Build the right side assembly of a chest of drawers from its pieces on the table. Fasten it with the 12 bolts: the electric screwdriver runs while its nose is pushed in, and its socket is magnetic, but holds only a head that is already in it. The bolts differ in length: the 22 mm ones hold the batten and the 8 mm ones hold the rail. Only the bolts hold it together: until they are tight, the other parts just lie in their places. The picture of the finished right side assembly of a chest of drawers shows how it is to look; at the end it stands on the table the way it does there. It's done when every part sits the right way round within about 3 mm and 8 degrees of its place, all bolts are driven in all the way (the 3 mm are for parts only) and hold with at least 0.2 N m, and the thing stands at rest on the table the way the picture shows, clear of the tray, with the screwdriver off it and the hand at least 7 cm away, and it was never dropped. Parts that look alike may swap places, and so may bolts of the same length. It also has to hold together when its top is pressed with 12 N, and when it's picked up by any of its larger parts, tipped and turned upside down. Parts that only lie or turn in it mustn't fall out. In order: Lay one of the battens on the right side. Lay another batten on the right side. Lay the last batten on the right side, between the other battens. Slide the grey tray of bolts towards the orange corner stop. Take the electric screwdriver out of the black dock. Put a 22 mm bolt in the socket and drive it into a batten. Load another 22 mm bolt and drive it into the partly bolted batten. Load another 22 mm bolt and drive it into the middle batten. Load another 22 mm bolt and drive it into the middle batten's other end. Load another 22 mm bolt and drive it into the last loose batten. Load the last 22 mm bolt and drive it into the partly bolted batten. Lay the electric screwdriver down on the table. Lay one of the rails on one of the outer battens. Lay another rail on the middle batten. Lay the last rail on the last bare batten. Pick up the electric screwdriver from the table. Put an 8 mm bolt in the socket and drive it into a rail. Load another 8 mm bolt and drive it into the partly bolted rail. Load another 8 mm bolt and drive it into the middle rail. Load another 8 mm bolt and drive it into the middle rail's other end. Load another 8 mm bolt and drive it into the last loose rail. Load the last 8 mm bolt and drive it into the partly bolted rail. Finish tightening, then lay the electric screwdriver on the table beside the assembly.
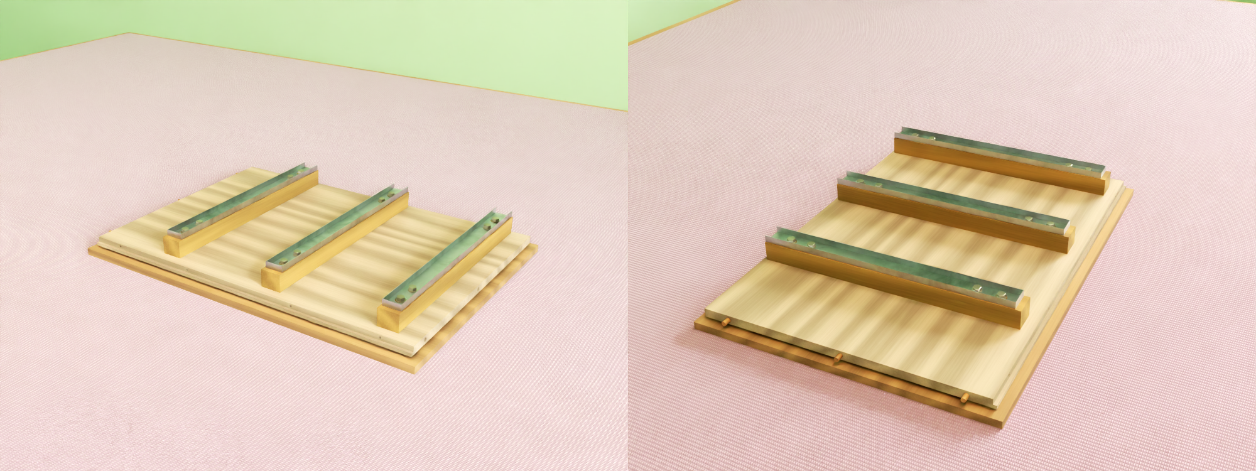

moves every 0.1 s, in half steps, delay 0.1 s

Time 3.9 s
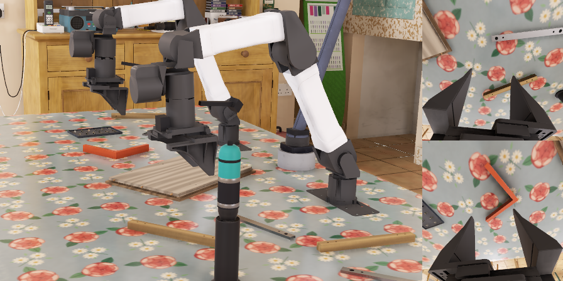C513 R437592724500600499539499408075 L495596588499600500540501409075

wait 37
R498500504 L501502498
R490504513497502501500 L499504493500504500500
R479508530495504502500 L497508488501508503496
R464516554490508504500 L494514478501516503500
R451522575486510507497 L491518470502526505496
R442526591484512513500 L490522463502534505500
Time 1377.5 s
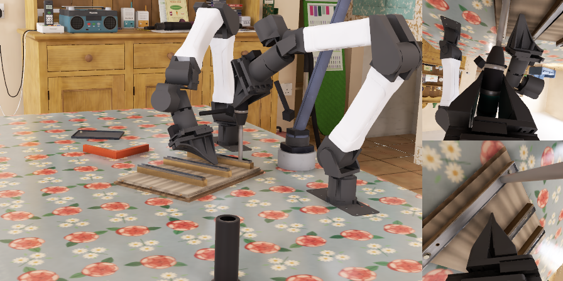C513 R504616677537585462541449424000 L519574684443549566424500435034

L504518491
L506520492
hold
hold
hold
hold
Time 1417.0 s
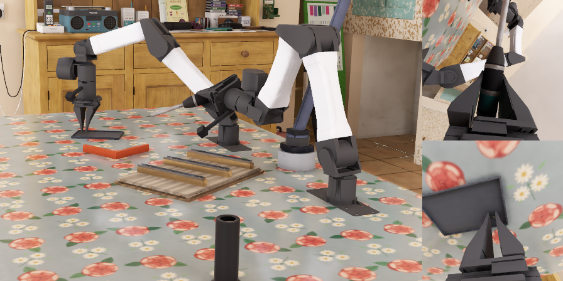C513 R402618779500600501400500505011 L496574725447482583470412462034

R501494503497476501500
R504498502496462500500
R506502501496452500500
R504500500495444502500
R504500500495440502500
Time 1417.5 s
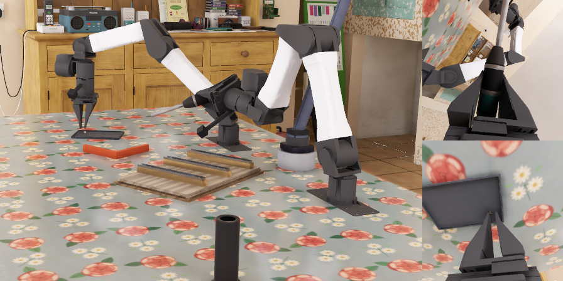C513 R401616781498600501400499493011 L496574725447482583470412462034

R504498502494438504500
R504500502495438502500
R507500499495440502500
R508504497495444502500
R506506496495452502500
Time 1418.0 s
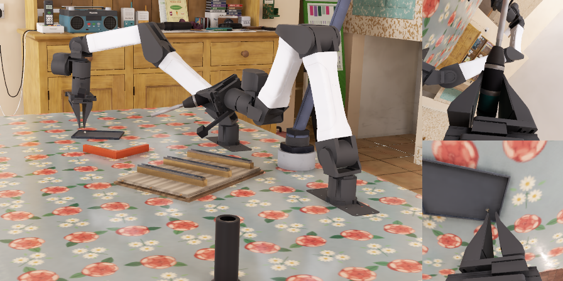C513 R400616782495600499408495461011 L496574725447482583470412462034

R502508496497464503500
R501508498
R501506498497486501500
hold
hold
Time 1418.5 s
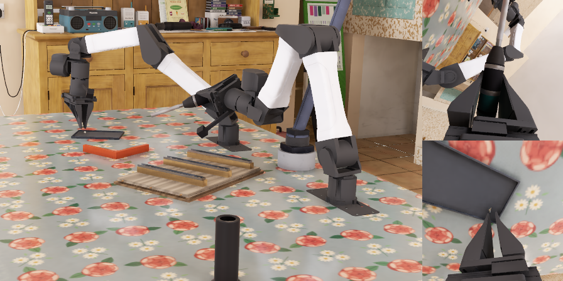C513 R401616782495600497417494444011 L496574725447482583470412462034

hold
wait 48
R500502500498500499500
R501502503502508496500
R504502506503516493500
R508500508505528489500
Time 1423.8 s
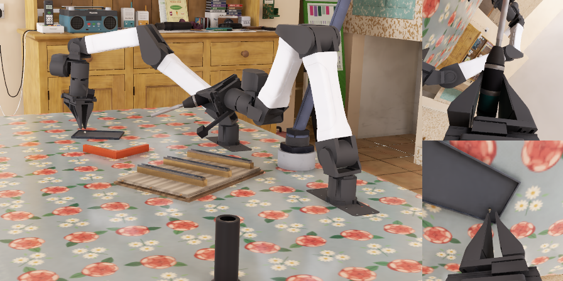C513 R400617782495600496418494443011 L496574725447482583470412462034

R511500509505534487500
R512502507505532487500
R510504507505526489500
R507506505
R503506503502512494500
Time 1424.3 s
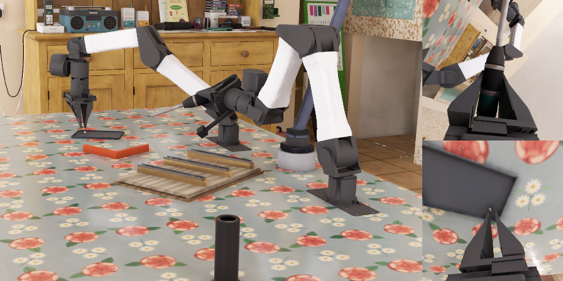C513 R401616783499600499411498455011 L496574725447482583470412462034

hold
hold
hold
hold
hold
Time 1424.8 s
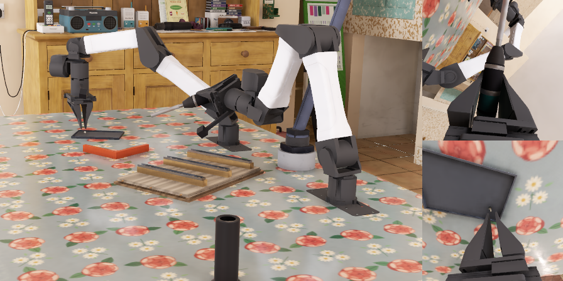C513 R401616783500600499409500459011 L496574725447482583470412462034

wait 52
R506502502
R508500501
R508502501
R504504502
R498506504
R494512504
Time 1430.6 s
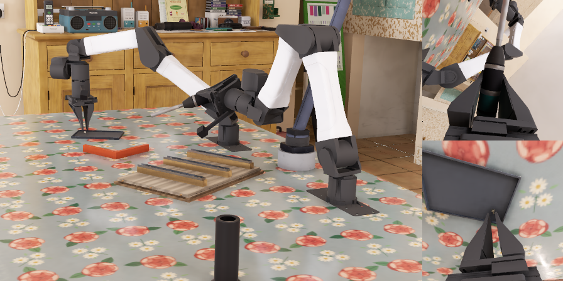C513 R402617783502600499409501459011 L496574725447482583470412462034

R494510504
hold
R494502504
hold
hold
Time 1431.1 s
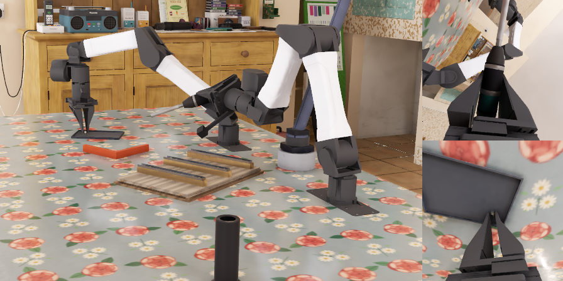C513 R402619783502600499409501459011 L496574725447482583470412462034

hold
hold
hold
hold
hold
hold
hold
hold
hold
hold
hold
hold
hold
hold
hold
hold
hold
hold
hold
hold
hold
hold
hold
hold
hold
hold
hold
hold
hold
hold
hold
hold
hold
hold
hold
hold
hold
hold
hold
hold
hold
hold
hold
hold
hold
hold
R498494504
R498496504
hold
R497498503
hold
R497500503
R497502503
R497504503
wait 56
R498502506
hold
R498502506
R498502506504502502497
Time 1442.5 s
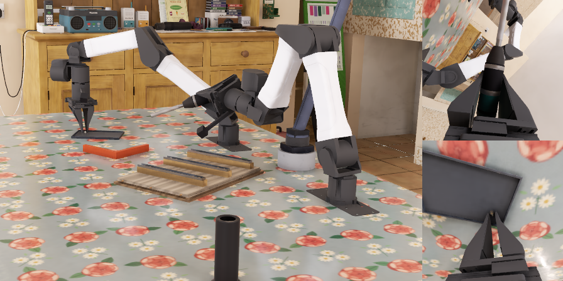C513 R402619783502600499409501460011 L496574725447483583470412463034

hold
R499502506502502501497
hold
R496502505
hold
hold
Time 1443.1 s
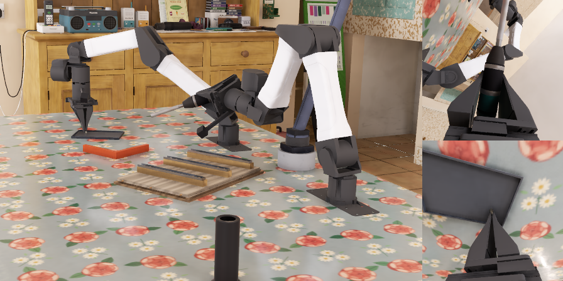C513 R402619783502600499408501460001 L496574725447483583470412463034

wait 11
R497502503502500501497
R497500501
R501494498501500498500
R501480492500496500500
R503460482499492502500
R509450458499484502500
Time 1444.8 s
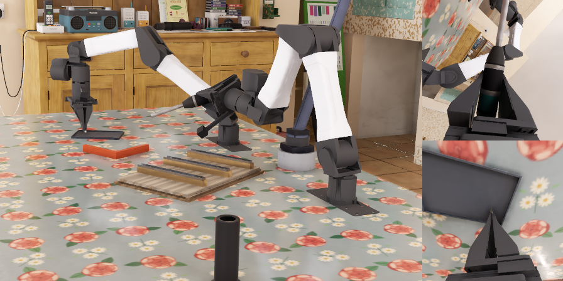C513 R402619783501600499409500459001 L496574725447483583470412463034

R516442433498474504500
R523442410496464505500
R532448394495456507500
R540454386495450507500
R543458384493448510500
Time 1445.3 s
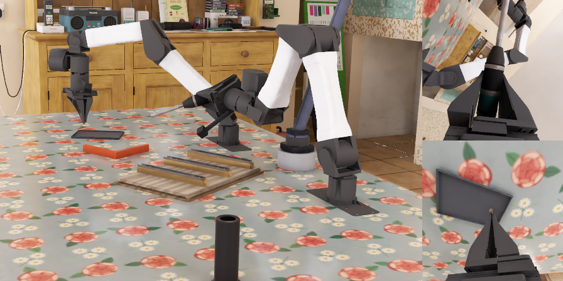C513 R404610771499600499415499447001 L496574725447483583470412463034

R549464386493448512500
R554468388493448512500
R562472394493448512500 L502466496
R569474399492446514500
R577480407492446514500
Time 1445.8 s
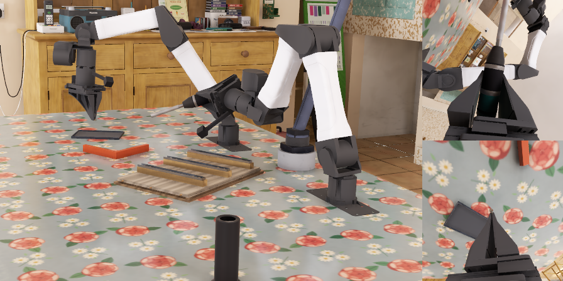C513 R415603749497600495436494423001 L496574725447483583470412463034

R583484412492446514500
R587488418492446514500
R589490423492448514500
R593494431490448513500
R593496440491452511500
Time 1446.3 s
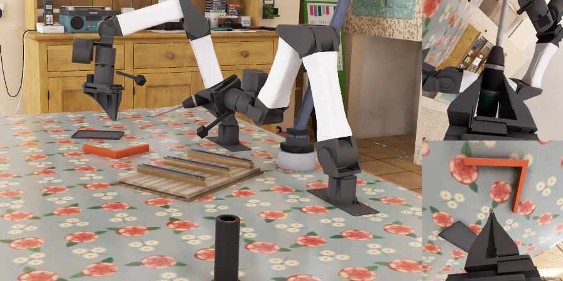C513 R433600732494599490465489407001 L496574725447483583470412463034

R587494454492458509500
R573490470492466508500
R555486484496478505500
R534484491497488503500
hold
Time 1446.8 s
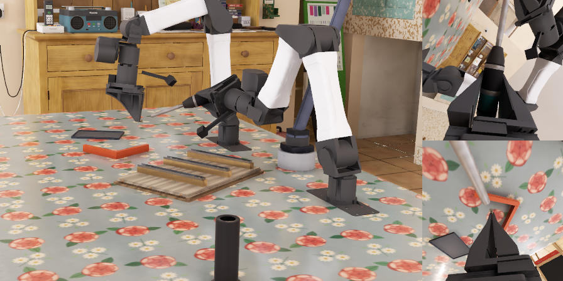C513 R450599724493599485489484402001 L496574725447483583470412463034

R512492498
hold
hold
hold
hold
